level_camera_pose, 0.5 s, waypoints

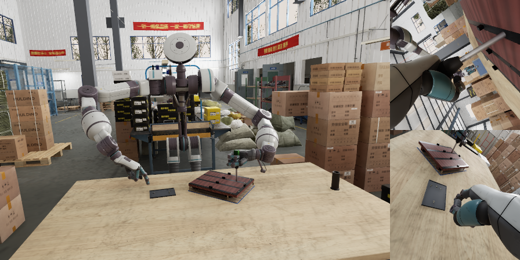R -357 531 1255, 0 100 0, 99 0 -13, 0, tips 44 95 117, 40 136 150, 8 50 80. L 181 437 1301, -68 0 -74, 73 8 -67, 0, tips 48 -76 128, 30 -50 81, 8 -50 81. Base. Camera 630, -1 19 98, 100 3 0
R411633564500600500599500487000t500500500i500500500m500500500 L545609575432500426573508433000t500500500i500500500m500500500 B500500500

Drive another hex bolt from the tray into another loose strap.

L532600578416508446554504416000t499497498i501493491m500493494
